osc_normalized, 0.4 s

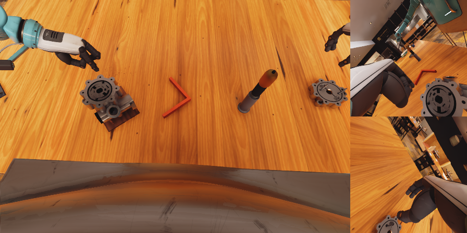R 527 -481 194, -1 -18 -98, 98 20 -5, 50, tips 15 14 124, 21 79 125, 4 79 125. L 445 256 193, 4 -32 -95, -10 94 -32, 0, tips 21 -44 80, 17 -47 124, 6 -44 74. Base. Head 3 66. Camera 123 3 591, 40 2 -92, 4 -100 0

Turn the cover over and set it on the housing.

[-0.006, -0.248, -0.121, 0.055, 0.027, -0.447, -0.05, 0.000, 0.000, 0.000, 0.000, 0.000, 0.000, 0.000, 0.000, 0.000, 0.000, 0.000, 0.000, 0.000, 0.000, 0.000, 1.00, 0.000, 0.000, 0.000, 0.000, 0.000, 0.000, 0.000, 0.000, 0.000, 0.000, 0.000, 0.000, 0.000, 0.000]
